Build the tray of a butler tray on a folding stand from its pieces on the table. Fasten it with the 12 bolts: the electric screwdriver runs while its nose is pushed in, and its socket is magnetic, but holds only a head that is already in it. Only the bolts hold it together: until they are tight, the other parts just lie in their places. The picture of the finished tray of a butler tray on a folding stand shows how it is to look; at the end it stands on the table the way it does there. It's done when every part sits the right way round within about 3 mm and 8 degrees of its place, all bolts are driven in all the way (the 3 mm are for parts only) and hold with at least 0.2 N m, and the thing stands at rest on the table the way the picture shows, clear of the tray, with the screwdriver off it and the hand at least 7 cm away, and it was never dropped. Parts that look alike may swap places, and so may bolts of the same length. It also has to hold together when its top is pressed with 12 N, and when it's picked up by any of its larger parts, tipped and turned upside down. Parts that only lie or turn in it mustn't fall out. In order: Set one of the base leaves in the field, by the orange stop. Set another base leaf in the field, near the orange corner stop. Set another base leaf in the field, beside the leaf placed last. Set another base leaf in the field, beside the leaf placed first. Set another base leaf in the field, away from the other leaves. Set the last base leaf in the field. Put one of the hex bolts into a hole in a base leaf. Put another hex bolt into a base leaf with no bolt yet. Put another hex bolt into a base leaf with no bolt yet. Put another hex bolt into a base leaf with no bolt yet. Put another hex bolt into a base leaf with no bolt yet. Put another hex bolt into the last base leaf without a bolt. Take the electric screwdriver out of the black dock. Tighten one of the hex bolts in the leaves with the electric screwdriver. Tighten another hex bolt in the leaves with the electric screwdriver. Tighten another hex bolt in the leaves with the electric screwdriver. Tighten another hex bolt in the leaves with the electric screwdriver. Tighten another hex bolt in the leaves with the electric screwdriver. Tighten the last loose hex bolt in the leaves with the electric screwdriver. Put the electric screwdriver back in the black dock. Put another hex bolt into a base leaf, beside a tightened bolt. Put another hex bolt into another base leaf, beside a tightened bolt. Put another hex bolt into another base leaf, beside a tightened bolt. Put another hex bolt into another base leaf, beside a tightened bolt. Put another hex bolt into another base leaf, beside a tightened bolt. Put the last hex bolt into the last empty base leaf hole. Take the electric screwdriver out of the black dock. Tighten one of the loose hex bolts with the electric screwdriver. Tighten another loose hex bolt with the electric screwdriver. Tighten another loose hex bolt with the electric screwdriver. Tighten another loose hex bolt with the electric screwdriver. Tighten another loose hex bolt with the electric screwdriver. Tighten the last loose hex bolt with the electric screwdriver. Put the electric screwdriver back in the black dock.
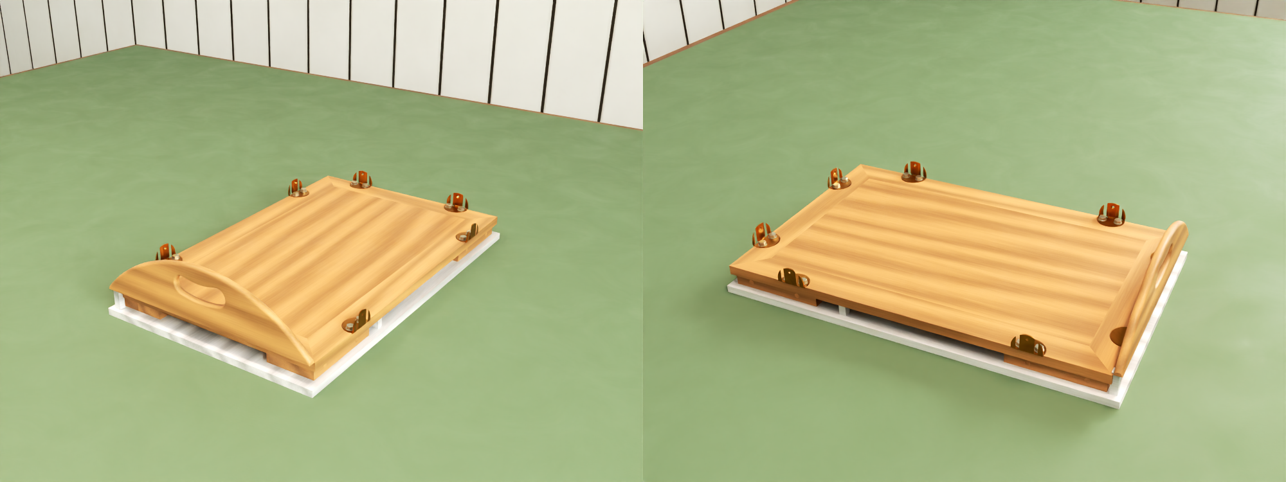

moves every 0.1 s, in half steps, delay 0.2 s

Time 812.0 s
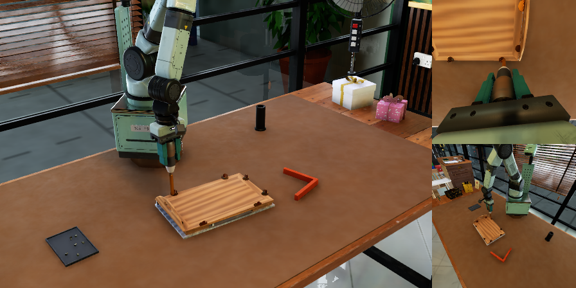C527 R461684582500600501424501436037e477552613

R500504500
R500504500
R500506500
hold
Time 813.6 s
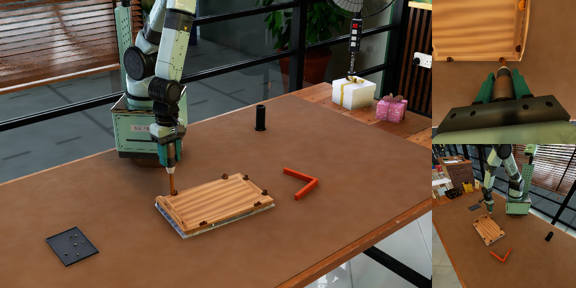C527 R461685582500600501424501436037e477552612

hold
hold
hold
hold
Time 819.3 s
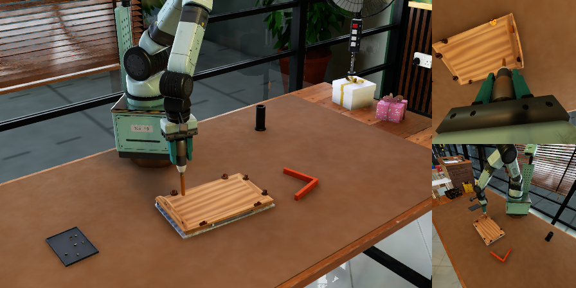C527 R472676567500600502406501465037e488556618

R527498490498538499500
R525498496498538499500
R523498502500538500500
R523498506500538500500
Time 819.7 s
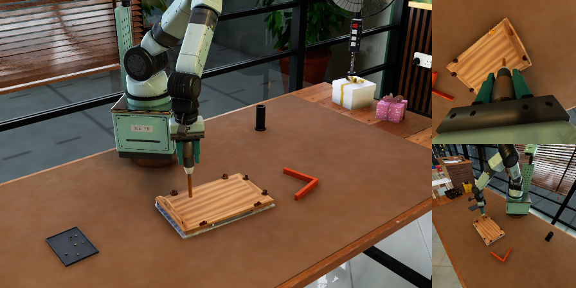C527 R477676565500600501400500492037e494560620

R521498508500538500500
R523498509500538500500
R521498508500538500500
R521498508500538500500e527518521
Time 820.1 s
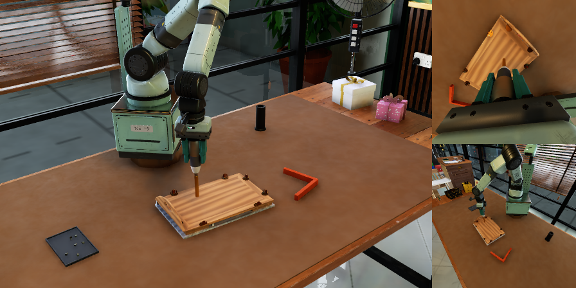C527 R483675566501600501403500524037e500563624

R520500510500538500500
R521500512500538500500
R519500511500538500500
R519498511502538501500
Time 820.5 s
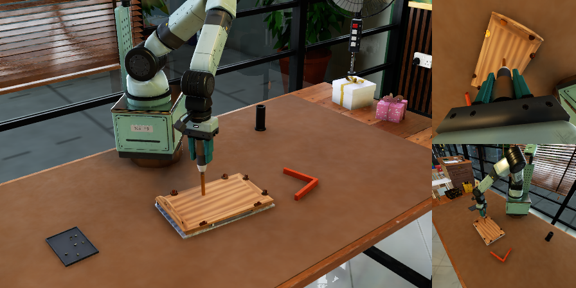C527 R487676568501600501412500547037e504565628

R519498511502538501500
R521498512500538500500
R522498511500538500500
R522498511500538500500
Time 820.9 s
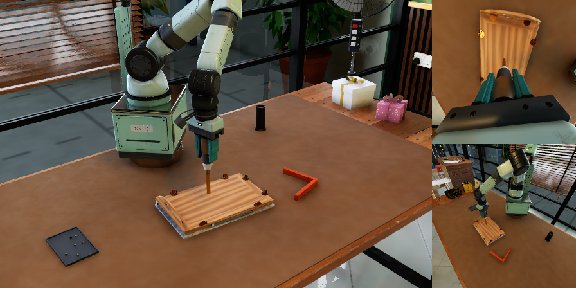C527 R491676570500600501428499570037e508568632

R521498508500538500500
R521498508500538500500
R523498506500540500500
R522498503500538500500
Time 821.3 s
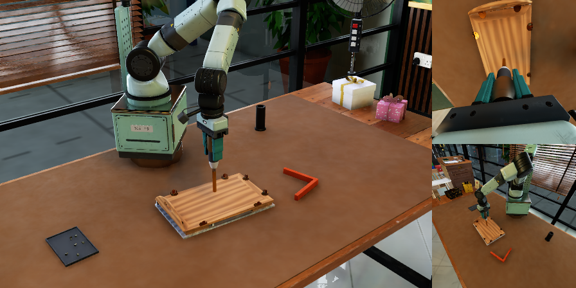C527 R495676572501600501450500587037e511570637

R522500503499538502500
R525500503500538500500
R525498503500538500500
R526496499500538500500
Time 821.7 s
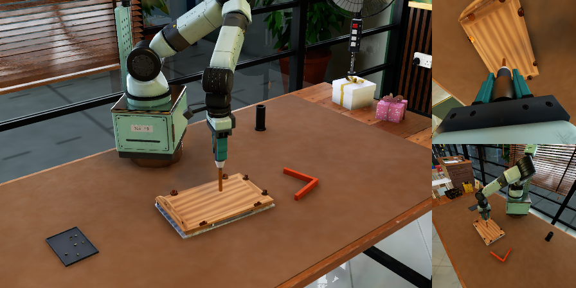C527 R500676573500600500477500597037e514574641

R526498499500538500500
R525498496500538500500
R527498497500538500500
R527498500500538500500
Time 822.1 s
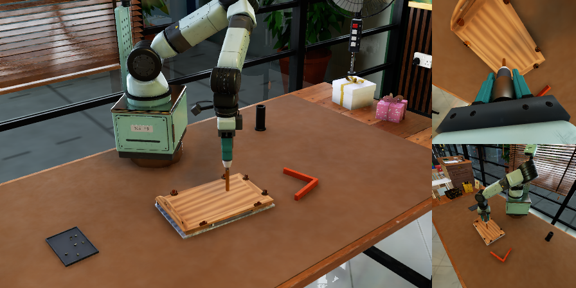C527 R506675573500600500508500600037e518578644

R528498498500538500500
R527500497500538500500
R531500495500538500500
R532500496500538500500
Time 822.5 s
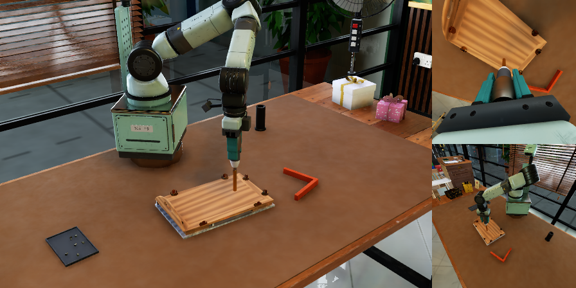C527 R511675572500600500532500595037e520581646

R536500494500538500500
R539498493500538500500
R542498493500538500500
R545500493500534500500
